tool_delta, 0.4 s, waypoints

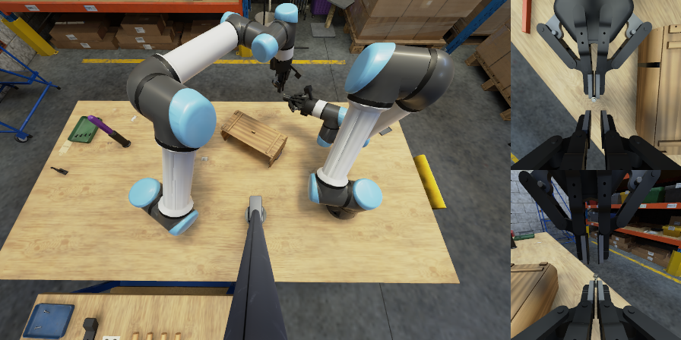R 161 649 647, -80 18 57, 58 2 81, 2. L 122 602 672, 7 100 -4, -58 1 -81, 12. Camera 839, 0 93 38, 100 0 0

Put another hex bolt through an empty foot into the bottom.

R501499504500501499499 L500500500499500500501
